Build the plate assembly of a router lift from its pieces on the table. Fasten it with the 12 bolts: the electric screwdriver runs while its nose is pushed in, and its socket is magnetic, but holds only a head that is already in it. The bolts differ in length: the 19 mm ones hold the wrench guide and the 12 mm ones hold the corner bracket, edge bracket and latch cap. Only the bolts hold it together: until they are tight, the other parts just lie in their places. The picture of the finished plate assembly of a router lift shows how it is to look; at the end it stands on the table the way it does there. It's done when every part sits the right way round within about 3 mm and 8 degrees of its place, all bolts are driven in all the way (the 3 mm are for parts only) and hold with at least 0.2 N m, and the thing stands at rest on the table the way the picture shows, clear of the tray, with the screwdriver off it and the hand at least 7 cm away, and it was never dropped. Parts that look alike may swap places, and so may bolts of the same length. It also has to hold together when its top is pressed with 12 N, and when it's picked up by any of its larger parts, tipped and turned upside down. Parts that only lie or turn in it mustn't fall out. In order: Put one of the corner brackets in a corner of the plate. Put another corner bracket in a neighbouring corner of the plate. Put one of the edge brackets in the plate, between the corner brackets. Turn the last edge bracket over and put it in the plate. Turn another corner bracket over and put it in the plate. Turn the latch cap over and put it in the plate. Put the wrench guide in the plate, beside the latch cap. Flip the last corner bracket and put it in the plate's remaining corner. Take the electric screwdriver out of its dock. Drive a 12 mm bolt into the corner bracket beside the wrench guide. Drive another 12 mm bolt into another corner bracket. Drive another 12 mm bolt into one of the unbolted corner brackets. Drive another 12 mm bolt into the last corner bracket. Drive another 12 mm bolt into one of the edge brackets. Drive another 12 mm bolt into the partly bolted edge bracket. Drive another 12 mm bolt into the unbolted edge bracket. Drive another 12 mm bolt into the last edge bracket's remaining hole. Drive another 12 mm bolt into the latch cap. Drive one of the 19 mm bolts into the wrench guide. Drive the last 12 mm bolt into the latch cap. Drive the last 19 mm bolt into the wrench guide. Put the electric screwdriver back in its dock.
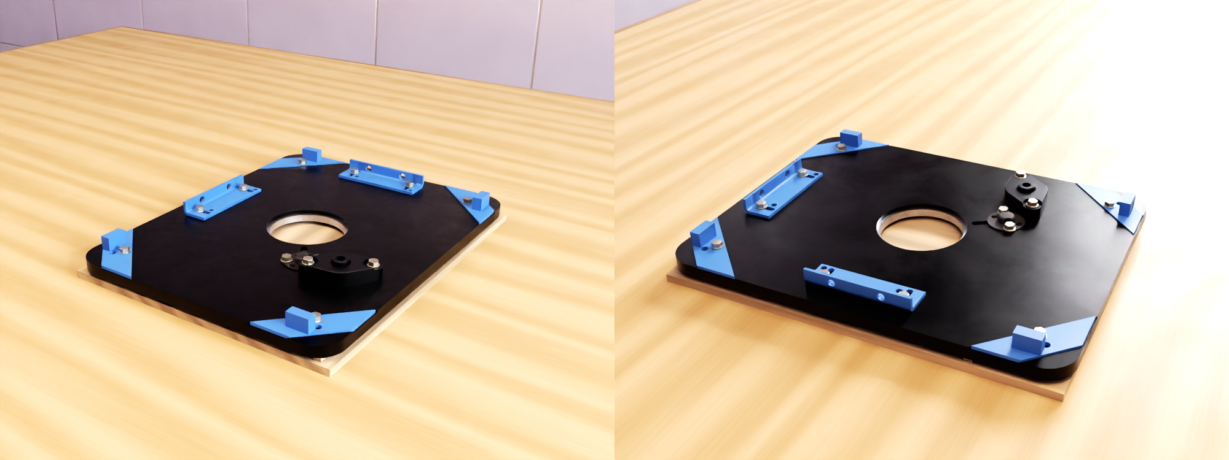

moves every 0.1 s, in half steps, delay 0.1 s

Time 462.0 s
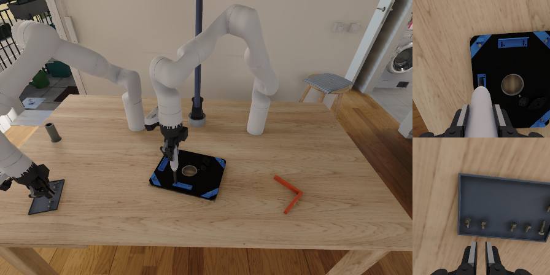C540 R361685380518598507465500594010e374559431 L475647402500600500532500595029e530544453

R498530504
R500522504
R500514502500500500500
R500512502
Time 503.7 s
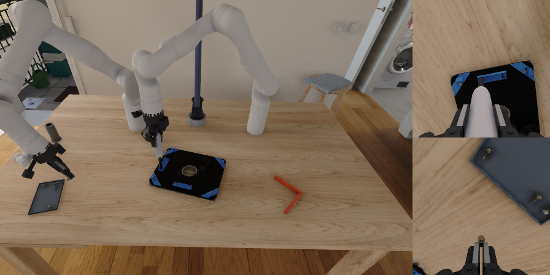C540 R374676398535594502420529553002e362547452 L456650423500600500544500590029e520546462

R531494513485468489500 L500512500
R529494513483468490500
R529496513483468490500
R529496511483468488500 L500512500
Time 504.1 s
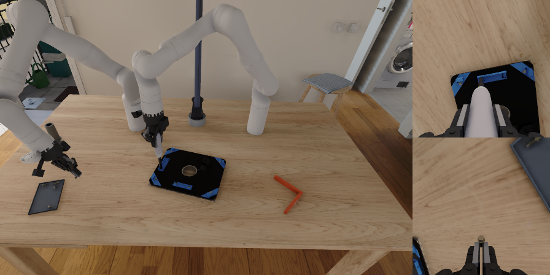C540 R380675400542591501413540529002e357548456 L456650423500600500544500590029e520546462

R531496513483468488500
R529496511481468490500 L500514500
R529496511479468490500
R529498513479470490500
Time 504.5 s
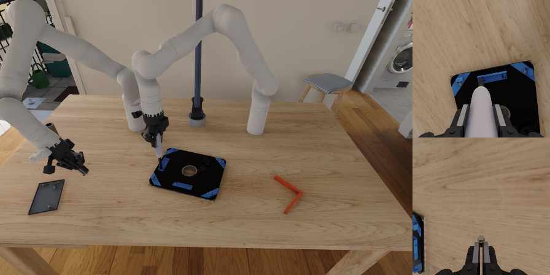C540 R387674402549587500413549502002e352549459 L456650423500600500544500590029e520546462

R530498515479470490500
R534496515479470490500e466518521 L500514500
R533494513479470490500
R531492511479470490500
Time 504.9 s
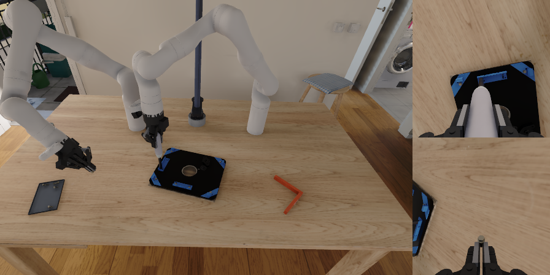C540 R394674405555584498419552475002e346552464 L456651423500600500544500590029e520546462

R531494511477472490500 L500514502
R531496511477472490500 L502514502
R531496511475472490500
R531496513475472490500
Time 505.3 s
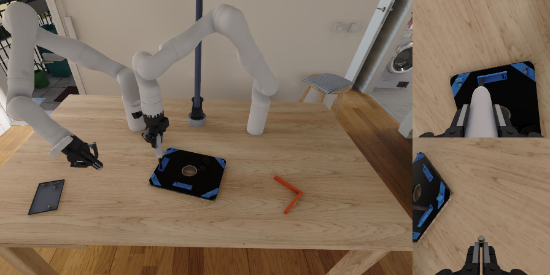C540 R401672408561579497432551447002e339557468 L456651423500600500544500590029e520546462

R527494511475472490500 L500514500
R527494511475472490500
R529494511475474490500
R533496513473474491500
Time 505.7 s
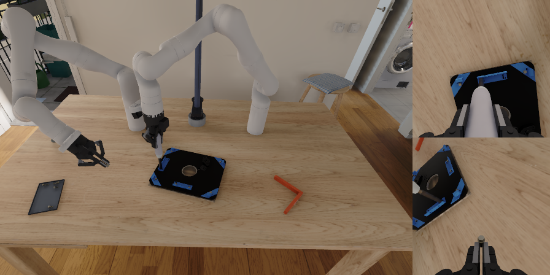C540 R406671410566575496446543428002e334561471 L456651423500600500544500590029e520546462

R531498513473474491500
R527496511473476491500
R527496511471476493500 L500512500
R527494511471476493500
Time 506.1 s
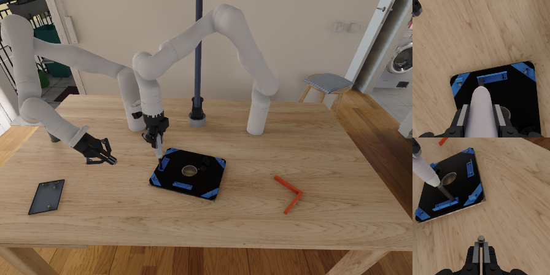C540 R413671413572569495464531412002e327568474 L456651423500600500544500590029e520546462

R532496515471476493500
R527496511471478493500
R527496511475480492500 L500506500
R521496508479484494500 L502496500
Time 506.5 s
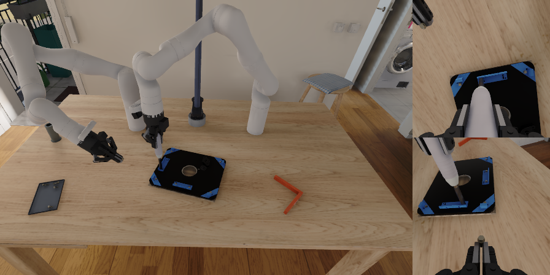C540 R419669415576564493481512402002e322576477 L456651423500600500544500590029e520546462

R517498506485488495500 L502486500
R508498501492492497500 L500474500
R504500500496496498500 L500456498
R504500500 L500444498
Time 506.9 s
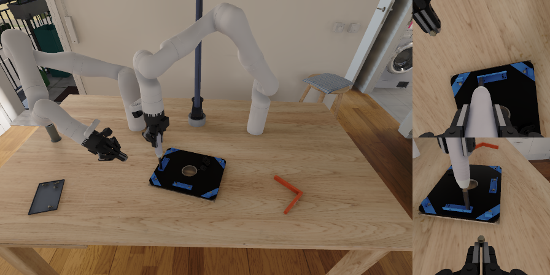C540 R423669416579561493491501400002e319581478 L456649423499600500544500590029e521545462

L502456498
L500466498
L498480498
hold
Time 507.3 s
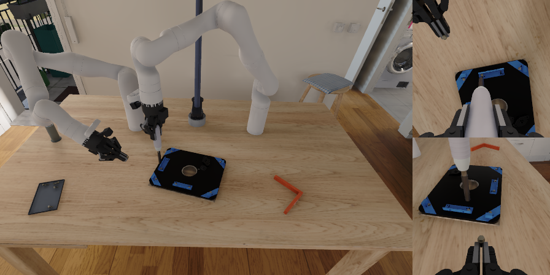C540 R423669416579561493491500400002e319581478 L456640422500600500544500590029e522544463

hold
L500498500
hold
L500498500
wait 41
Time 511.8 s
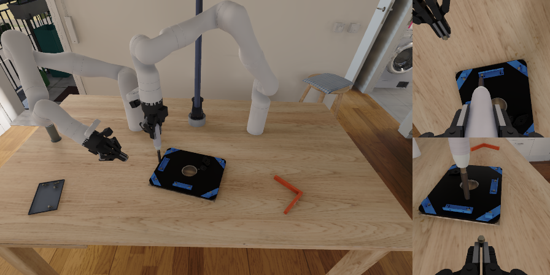C540 R423669416579561493491500400002e319581478 L456639422500600500544500590029e522544463

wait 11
L494492499500502502500
L485482495501504506500
L469464489501508512500
L454446484502514518500
L444434479500516522500
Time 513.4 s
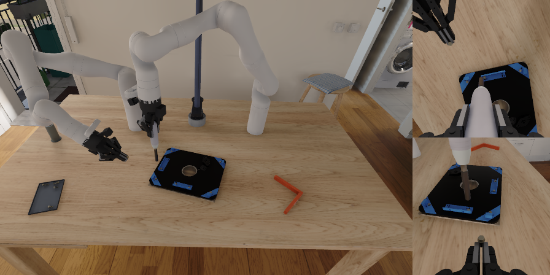C540 R423669416579561493491500400002e319581478 L453635421495600500547502588029e523544462

L442434478500518524500
L444448479500516522500
L454468482500512518500
L469492491501508512500
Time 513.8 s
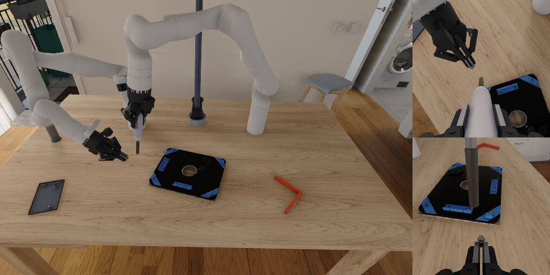C540 R423669416579561493491500400002e319581478 L441622417480598502556510582029e523546458

L483508496
L492512499500500504500
L494510501
L498506498
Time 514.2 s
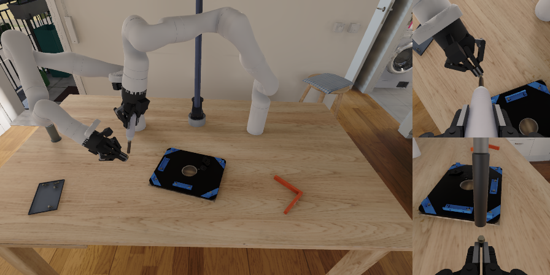C540 R423669416579561493491500400002e319581478 L437623416475597503559513580029e523548456

L498502498
L500502500
hold
hold
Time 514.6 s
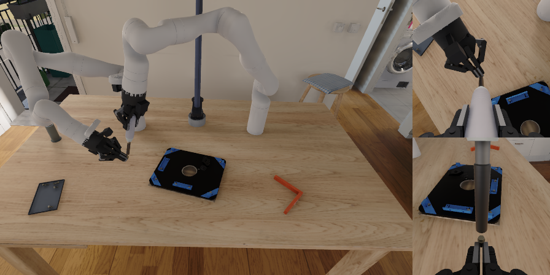C540 R423669416579561493491500400002e319581478 L437624416474597503558513580029e523548455

hold
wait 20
L500500500
L500504500
L500508500
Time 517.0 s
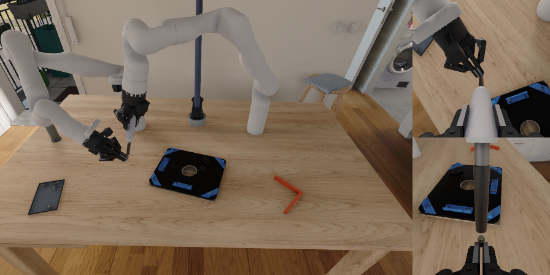C540 R423669416579561493491500400002e319581478 L437624416474597503558513580029e523548455

L498508500
L496508498
R500498500 L496506500
L498506500
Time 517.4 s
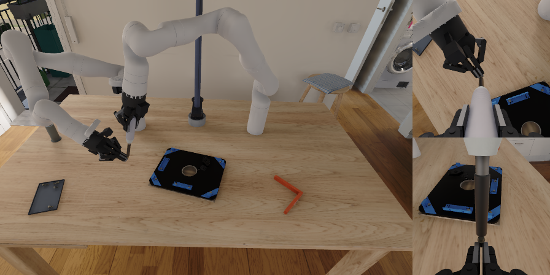C540 R423669416579561493491500400002e319581478 L436626416474597503558513580029e523548455

hold
L500500500
L500502500
L500502500
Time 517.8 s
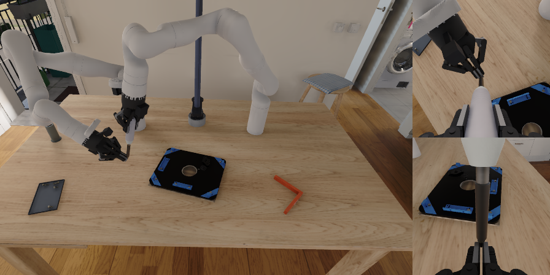C540 R423669416579561493491500400002e319581478 L436627416474597503558513580029e522548455

L500502500
L500502500
L498504502
L498502502
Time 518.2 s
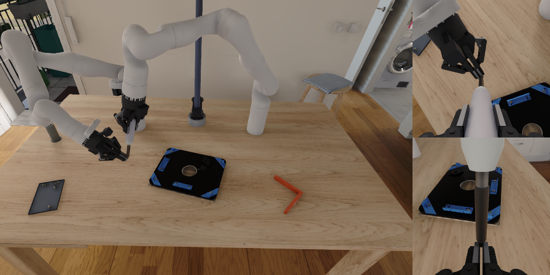C540 R423668416579561493491500400002e319581478 L436628416474597503558513580029e522548455

R500500500
hold
hold
hold
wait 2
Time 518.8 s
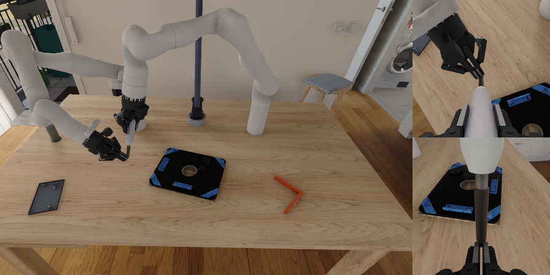C540 R423669416579561493491500400002e319581478 L435628416474597503558513580029e522548455

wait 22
R500500500500500500514
R500500500500500500507
hold
hold
hold
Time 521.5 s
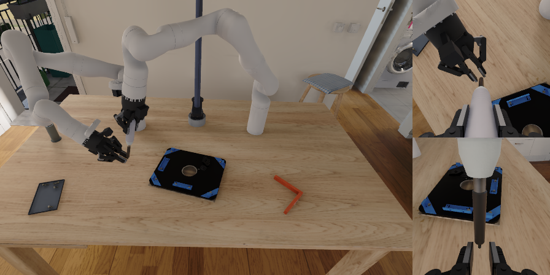C540 R423669416579561493491500400020e319581478 L435629416475597503559513580029e522549455

hold
R496498500 L502494500
R484488502 L506482499
R468476501 L517476504500500498500
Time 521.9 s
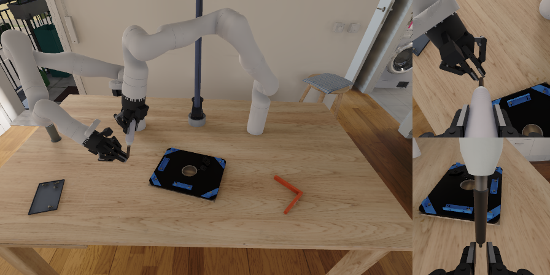C540 R423669416579561493491500400013e319581478 L435629416474597503558513580029e522548455

R450468499506506501500 L541490524499500490500
R441470498517512504500 L563518548496500482500
R449484495525518506500 L571536566496502478500
R467500493529520507500 L571538570498502476500e511466553
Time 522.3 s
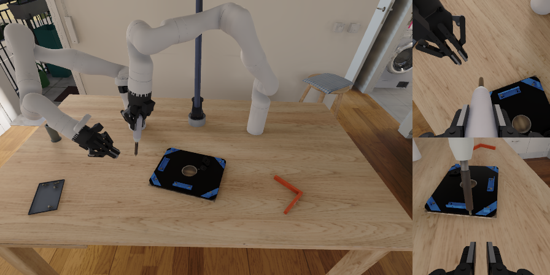C540 R413663416578562493487505401013e320576485 L443628421481598502559510580029e526544460

R475508492529522507500 L571540566498500476500
R475508490529524507500 L566544558498500478500
R473508491529524507500 L544548538499500486500
R475508490529524509500 L522550520
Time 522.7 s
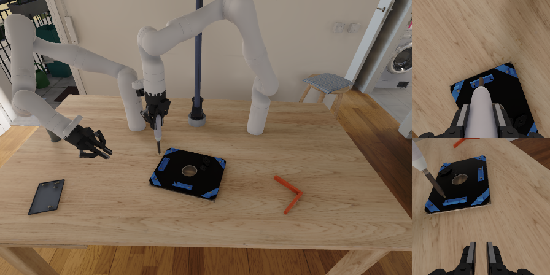C540 R407664415574567494470524408013e325568483 L457637434496600500561502580029e528537469

R475508490529526509500 L505540508
R473508491527526509497 L500524504500500498500
R473508489525526510507 L498512502
R473508489527526509500 L500508502
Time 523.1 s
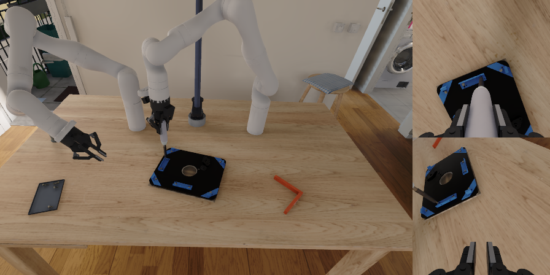C540 R401665413568573495452540421012e331561479 L460645437500600500561500580029e527538470

R473508491527526507500
R473510491525528510500 L500500498
R475510490525528510500
R475508488523528510500
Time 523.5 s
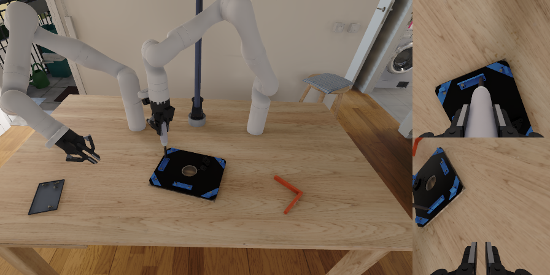C540 R395667411563577497436550441010e337556475 L460647437500600500561500580029e526538470

R471508491523528510500
R475508492523528510500
R473508491523530510500
R473508491521530510500
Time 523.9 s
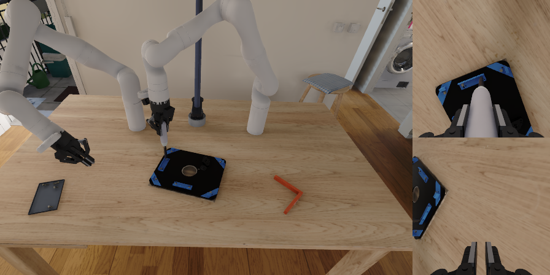C540 R389669409557582498422553468010e344551469 L460647437500600500561500580029e526538470

R473506489521530510500
R475506488521530510500
R473508491521530510500
R471508491519530512500
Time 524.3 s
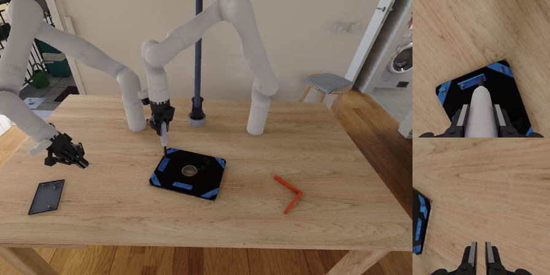C540 R384671407552586499415551492010e348549466 L460647437500600500561500580029e526538470

R471508493519532512500
R473508491517532510500
R471506491517532510500
R473506491517532510500
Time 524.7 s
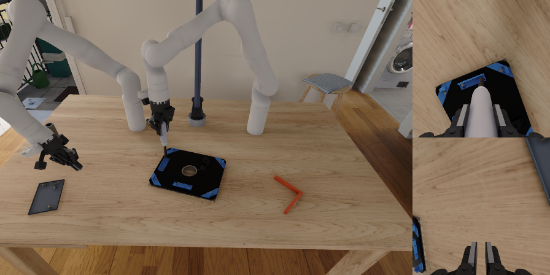C540 R378672405545589500412544519010e353547462 L460647437500600500561500580029e526538470

R475506490517532512500
R475506490515532513500
R475504488515532513500
R473504489515534513500
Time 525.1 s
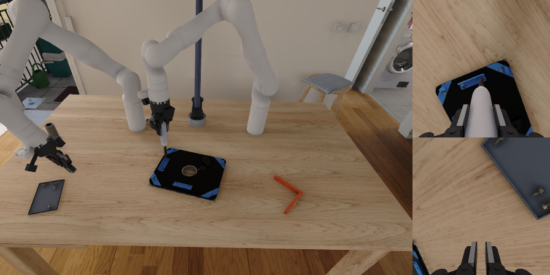C540 R373674403538592502417534544010e358546458 L460647437500600500561500580029e526538470

R475506490515534511500
R473508493513534511500
R471508493513534513500
R473506491511534513500
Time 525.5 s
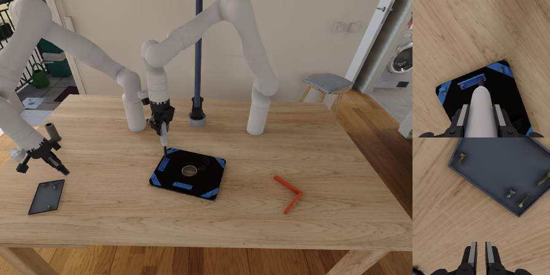C540 R366675401531595503431520569010e363546452 L460647437500600500561500580029e526538470

R473506489511534513500
R471506491511534513500e514504483
R473508491511534511500
R471512493509534511500
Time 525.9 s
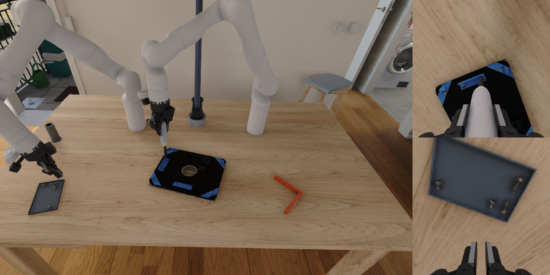C540 R361676399524597504447509584010e366546449 L460647437500600500561500580029e526538470

R477530494509528511500
R482546496507522509500
R492550499
R496540498
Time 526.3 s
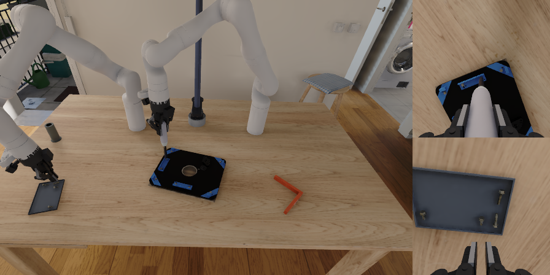C540 R356682398518598506465501594010e368550444 L460647437500600500561500580029e526538470

R502530498
R502524500
R502516500
R502512500
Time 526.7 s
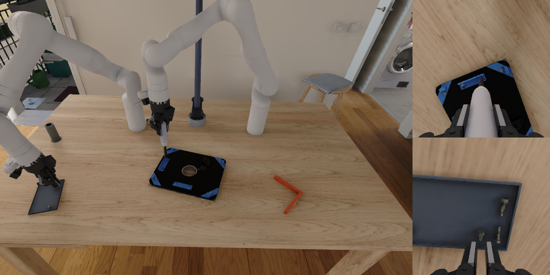C540 R356689398518598506466500594010e366553441 L460647437500600500561500580029e526538470

R502508500
R502506500
R500504500
R500504498
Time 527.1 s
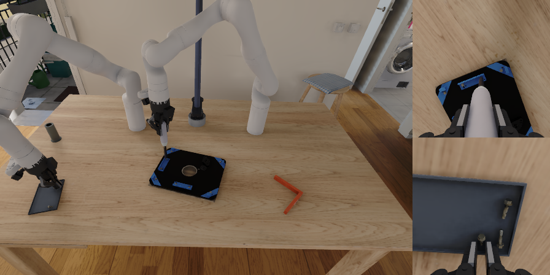C540 R356691398518598506466500594010e366554440 L460647437500600500561500580029e526538470

hold
hold
hold
hold
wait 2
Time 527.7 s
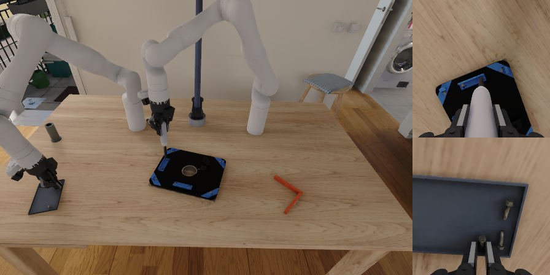C540 R356691397518598506466500594010e366554440 L460647437500600500561500580029e526538470

hold
hold
hold
hold
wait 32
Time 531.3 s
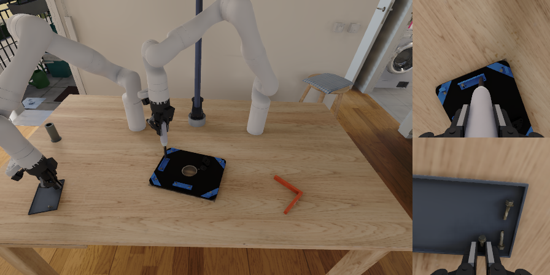C540 R356691397518598506466500594010e366555440 L460647437500600500561500580029e526538470

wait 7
R500502500500500500490
L500500500
L500502502
hold
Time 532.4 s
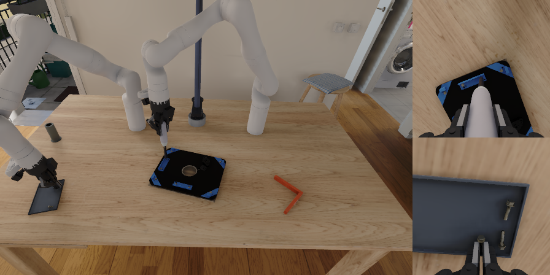C540 R356691397518598506466500594003e366555440 L460647437500600500561500580029e526538470

hold
L500500500
hold
L500502500
hold
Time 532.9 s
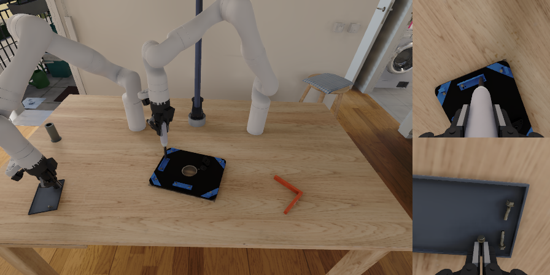C540 R356691397518598506466500594002e366555440 L460648437500600500561500580029e526538470

L500502500
L500502500
hold
hold
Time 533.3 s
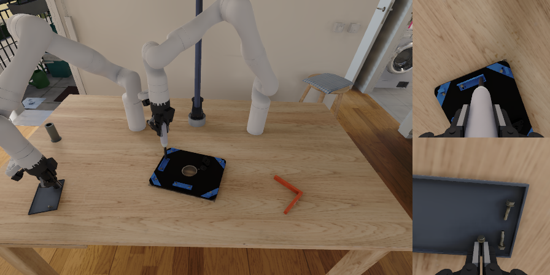C540 R356691397518598506466500594002e366555440 L460648437500600500561500580029e526539469

L498498500
hold
hold
L500498500
hold
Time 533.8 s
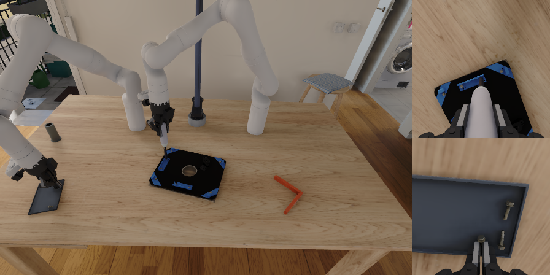C540 R356691397518598506466500594002e366554440 L460649438500600500561500580029e525539469

hold
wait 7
R500496502 L500500500
R500480500 L500502500
R502458500500498500500 L500506500
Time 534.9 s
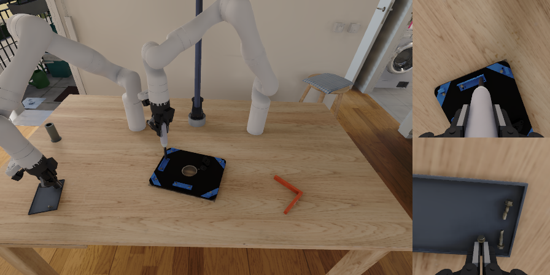C540 R356691398518598506466500594002e366554440 L460649437500600500561500580029e526539469

R510438499498490498500 L500506500
R520438502495482494500 L500506500
R529458505491474491500 L500508500
R535482509491468487500 L502510500
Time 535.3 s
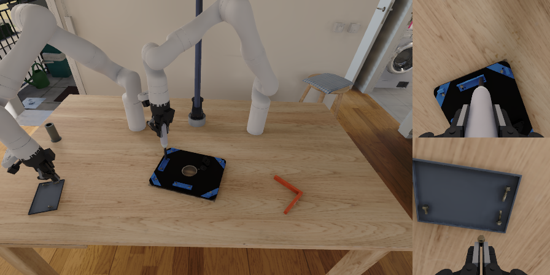C540 R359679398519598505458503591002e369548445 L460649437500600500561500580029e525539469

R539496510491464487500 L502512498
R537494508489464487500
R539494510489466487500 L502510500
R539496512489466487500
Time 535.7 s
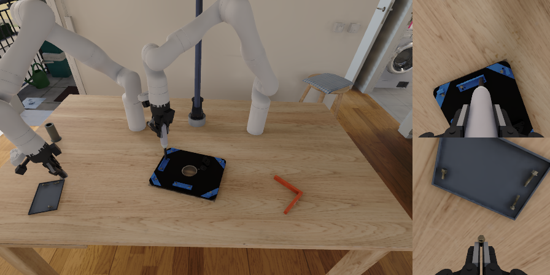C540 R367678400527596504437514576002e366546450 L460650437500600500561500580029e525539469

R539494510487466489500 L502510500
R537496510487466489500 L500510500500500500500
R537496508487466489500
R537498508487466487500
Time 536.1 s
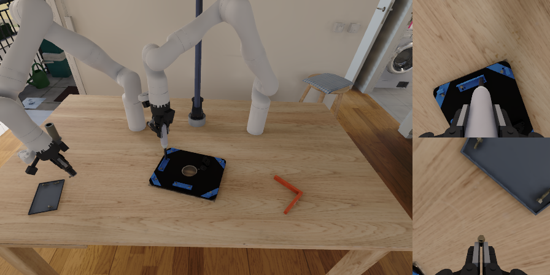C540 R375677402533594503422526556002e363546453 L460650437500600500561500580029e525539469

R537498510485468487500
R537498510483468488500e470506523 L502512500
R539496508483468490500
R537496508483468490500
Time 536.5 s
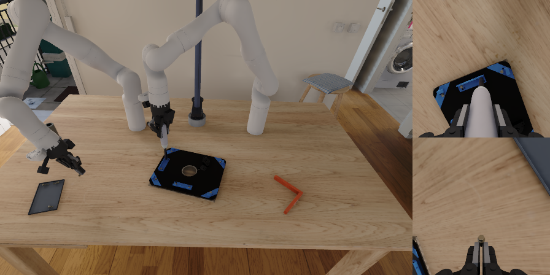C540 R383676404540591501413538532002e358546457 L460650437500600500561500580029e525539469

R537494508483468490500
R535496511483468490500 L500512502
R539494510481468490500
R539496512481468488500
